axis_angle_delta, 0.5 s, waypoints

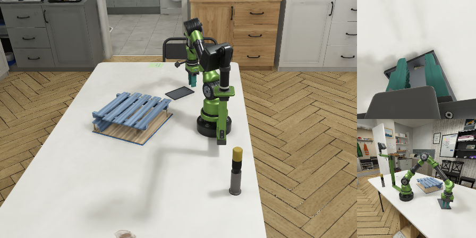R 124 -408 45, 0 -1 -100, -45 89 -1, 25. Camera 27 1501 971, 8 -85 -52, -100 -8 -3

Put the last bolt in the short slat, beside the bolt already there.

position: 0.5 0.3 -0.4; rotation: 0.08 -0.01 -1.00 0.1; gripper: 2.2
